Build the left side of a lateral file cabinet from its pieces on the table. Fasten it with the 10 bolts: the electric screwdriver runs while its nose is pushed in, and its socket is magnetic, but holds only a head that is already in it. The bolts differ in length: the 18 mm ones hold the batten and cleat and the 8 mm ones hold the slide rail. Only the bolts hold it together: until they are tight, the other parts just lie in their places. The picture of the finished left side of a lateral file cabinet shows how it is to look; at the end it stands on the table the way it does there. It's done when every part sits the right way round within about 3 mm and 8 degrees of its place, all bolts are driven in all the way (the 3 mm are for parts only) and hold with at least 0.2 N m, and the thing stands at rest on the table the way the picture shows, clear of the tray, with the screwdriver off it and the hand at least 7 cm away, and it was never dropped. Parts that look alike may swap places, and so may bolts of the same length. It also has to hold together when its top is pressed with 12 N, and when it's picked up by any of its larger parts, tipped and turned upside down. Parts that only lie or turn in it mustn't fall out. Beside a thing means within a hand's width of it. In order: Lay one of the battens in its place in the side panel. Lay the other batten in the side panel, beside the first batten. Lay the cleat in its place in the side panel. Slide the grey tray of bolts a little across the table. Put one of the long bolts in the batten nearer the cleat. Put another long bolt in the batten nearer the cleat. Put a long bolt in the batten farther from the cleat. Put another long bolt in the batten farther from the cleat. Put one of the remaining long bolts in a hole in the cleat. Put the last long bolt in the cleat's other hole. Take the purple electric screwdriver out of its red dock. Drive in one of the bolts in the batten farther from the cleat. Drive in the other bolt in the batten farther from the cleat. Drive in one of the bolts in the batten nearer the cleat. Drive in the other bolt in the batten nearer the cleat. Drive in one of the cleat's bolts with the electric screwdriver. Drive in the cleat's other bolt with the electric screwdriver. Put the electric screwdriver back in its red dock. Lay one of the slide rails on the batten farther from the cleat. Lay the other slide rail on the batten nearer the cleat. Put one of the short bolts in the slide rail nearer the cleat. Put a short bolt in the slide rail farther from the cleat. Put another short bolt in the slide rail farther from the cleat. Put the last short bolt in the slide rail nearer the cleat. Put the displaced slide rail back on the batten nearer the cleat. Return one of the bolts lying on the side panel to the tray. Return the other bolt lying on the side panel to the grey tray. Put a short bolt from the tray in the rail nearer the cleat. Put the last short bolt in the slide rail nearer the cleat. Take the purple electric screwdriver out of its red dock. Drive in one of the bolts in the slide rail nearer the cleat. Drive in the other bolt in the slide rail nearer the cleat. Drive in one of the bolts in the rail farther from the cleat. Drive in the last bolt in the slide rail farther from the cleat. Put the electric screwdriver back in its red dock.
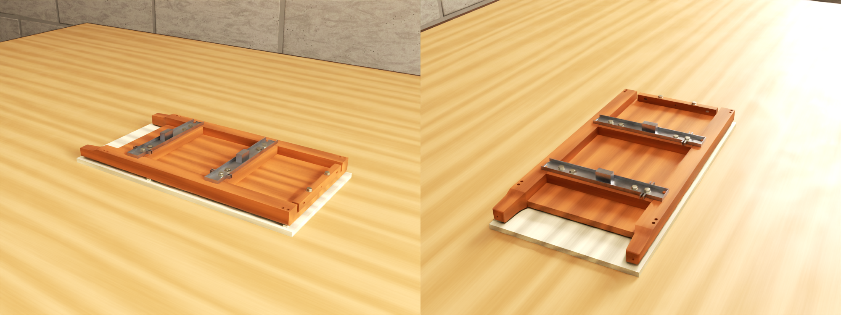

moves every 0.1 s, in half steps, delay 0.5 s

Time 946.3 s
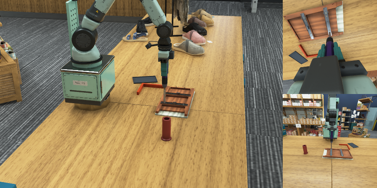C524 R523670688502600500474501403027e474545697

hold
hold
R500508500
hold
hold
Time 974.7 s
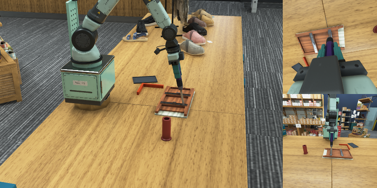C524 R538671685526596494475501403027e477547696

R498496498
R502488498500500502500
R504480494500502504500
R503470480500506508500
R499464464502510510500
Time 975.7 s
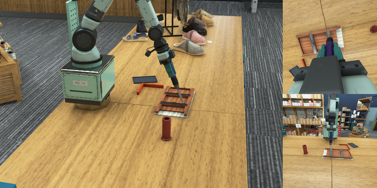C524 R532667682534594490471500404027e470543698

R485464412506522510500
R485466410506520510500
R485468408506520510500
R483468411506520510500
R483468413506520510500
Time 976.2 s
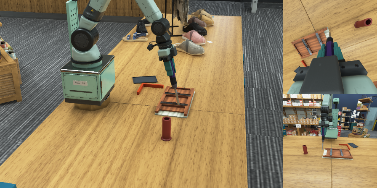C524 R529657659522597490453501412027e465541688

R481468409506520510500
R481470409506520510500
R481476405508520508500
R485498416508518506500
R490540446504512504500
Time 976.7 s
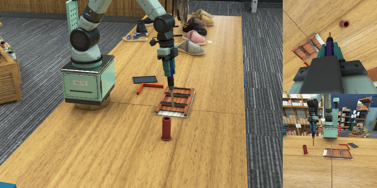C524 R525648635510599493437501423027e466543679

R495578476
R500594494
R500592500500500500500
R500574502
R500558502
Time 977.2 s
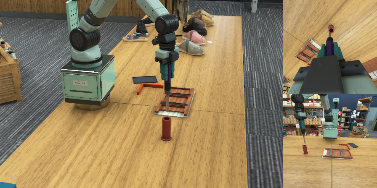C524 R520647613502600499425501434027e471550667

R500536502
R498520502
R500508500
hold
hold
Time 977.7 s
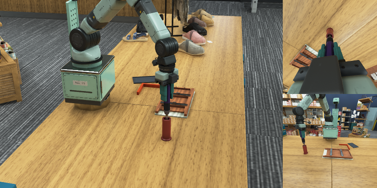C524 R520670612502600499425501434027e479559660

hold
hold
hold
hold
hold
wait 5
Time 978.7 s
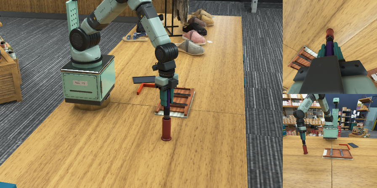C524 R520673612502600499425501434027e480560660

hold
R500502500
hold
R498504502
R498504502
R500504500
R500504500
R500504500
R500504500
R500504500
R498504502
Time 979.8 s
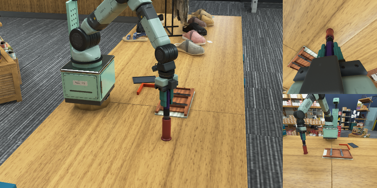C524 R520674612502600499425501434027e480561659

R498506502
R500498500
hold
hold
hold
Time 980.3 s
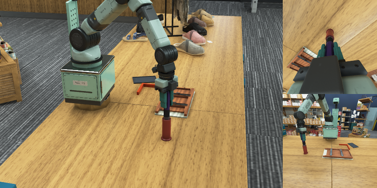C524 R520675612502600499425501434027e480562659

hold
hold
R498500502500500500533
R498500502500500502500
hold
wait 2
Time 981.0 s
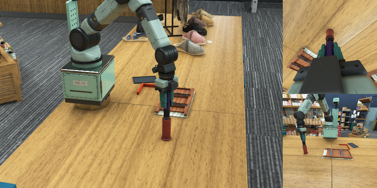C524 R520675612502600499425501434027e480562659

R500494500
R500486500
R500472498
R500456498
R502440498
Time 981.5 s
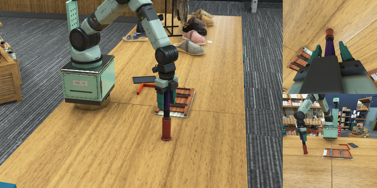C524 R520675612501600499425500434060e481562659

R500426498
R498430500
R500438500
R502454502
R500472502
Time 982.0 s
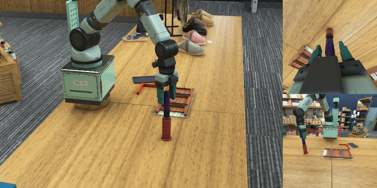C524 R520666612502600499425500434060e477557662

R500488502
R500496500
R500498500
hold
hold
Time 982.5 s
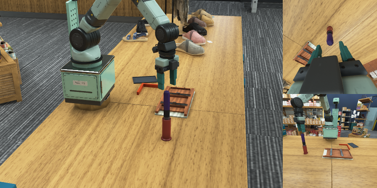C524 R520651612501600499425500434060e473552666

hold
hold
hold
hold
hold
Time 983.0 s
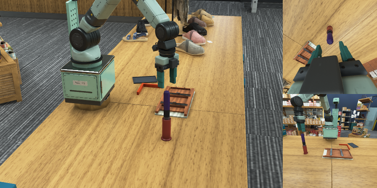C524 R520650612501600499425500434060e472551666

hold
hold
hold
hold
hold
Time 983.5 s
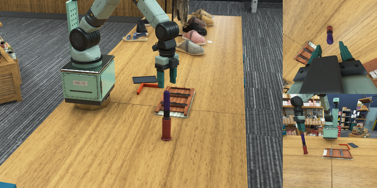C524 R520650612501600499425500434060e472551666

done
